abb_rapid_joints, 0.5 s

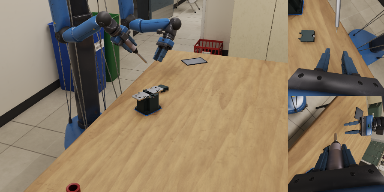R joints -16 -3 122 38 -96 30, 405 20 228, 10 66 -75, -1 75 66, 35. L joints 20 -1 102 37 -110 71, 408 204 118, 2 -60 -80, -99 11 -11, 35. Torso joints 736. Base. Camera 1642 -910 737, -69 56 -46, 64 77 -2
T_ROB_R: MoveAbsJ [-16.3,-3.2,121.8,37.5,-95.7,29.9], vmax, fine, tool0;
T_ROB_R: g_MoveTo 34.8;
T_ROB_L: MoveAbsJ [20.5,-1.4,101.7,37.4,-110.0,70.8], vmax, fine, tool0;
T_ROB_L: g_MoveTo 34.5;
Set_torso [735.8];
Set_base [0.0,0.0,0.0];

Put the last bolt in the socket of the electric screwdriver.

T_ROB_R: MoveAbsJ [-5.3,-3.4,131.3,25.4,-108.9,19.1], vmax, fine, tool0;
T_ROB_R: g_MoveTo 26.4;
T_ROB_L: MoveAbsJ [21.4,3.8,99.5,26.7,-109.2,32.0], vmax, fine, tool0;
T_ROB_L: g_MoveTo 74.5;
Set_base [0.0,0.1,0.0];
